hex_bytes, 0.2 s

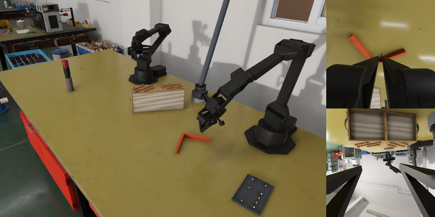R -108 442 1325, 32 32 -89, 94 2 35, 66. L 166 560 793, -32 93 18, -71 -11 -70, 6. Camera 664, 0 50 86, 100 -1 0

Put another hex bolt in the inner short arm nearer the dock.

8008008008008008000015D67E085D82D6DA844FFF
